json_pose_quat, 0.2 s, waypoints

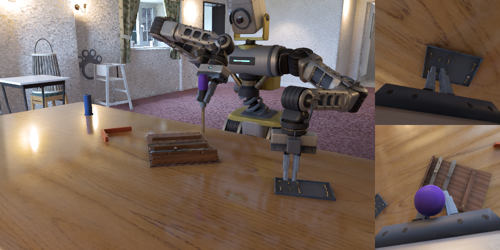R 407 13 952, 49 -9 -86, -19 -98 0, 29. L 516 373 798, 0 0 -100, -39 92 0, 10. Base. Camera 1312 636 1151, -77 -59 -26, -61 79 0
{"right": {"position": [0.407, 0.013, 0.952], "rotation": [0.024, 0.961, -0.094, 0.259], "gripper": 0.029}, "left": {"position": [0.516, 0.373, 0.798], "rotation": [0.001, -0.199, 0.980, 0.000], "gripper": 0.010}, "base": [0.000, 0.000, 0.000]}

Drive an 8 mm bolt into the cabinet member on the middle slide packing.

{"right": {"position": [0.407, 0.013, 0.953], "gripper": 0.000}}
